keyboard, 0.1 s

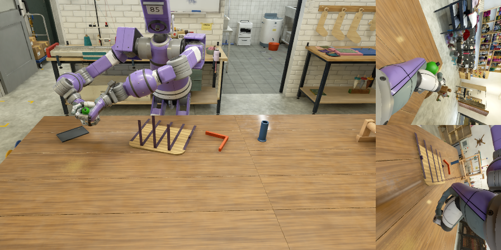R -455 644 1075, 10 84 -53, 97 4 25, 0, tips 19 39 106, 20 51 108, 7 45 63, -10 43 55. L -473 492 947, -96 -15 -24, -8 -66 75, 0, tips 35 -65 102, 20 -39 66, 5 -38 66, -10 -36 60. Base. Camera 1547, 1 50 86, 100 -2 0

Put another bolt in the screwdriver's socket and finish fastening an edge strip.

R> k1 e3 j2
